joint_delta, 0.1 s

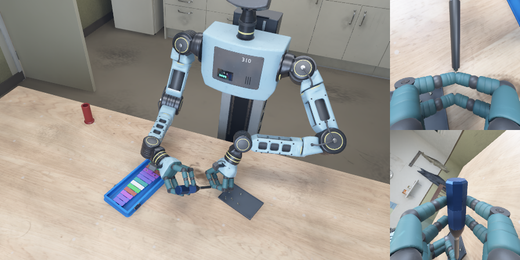R joints 14 7 -14 86 87 -53 69, 555 2 138, 42 90 -9, 49 -31 -81, 21, tips 19 -17 128, 19 20 131, -19 21 131, -19 -17 129. L joints 40 42 -75 119 -155 67 -40, 440 62 30, 47 -25 -85, -46 -89 1, 0, tips 18 5 108, 19 -4 108, -19 -6 109, -19 5 109. Torso joints 673. Base. Camera 1144 276 987, -68 -29 -67, -42 91 3

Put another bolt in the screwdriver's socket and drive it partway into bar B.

R500500500501500500500485t500522490i500462477m500462477r500534479 L502497501497502502499500t500496498i500506495m500507495r500493495 B500500500
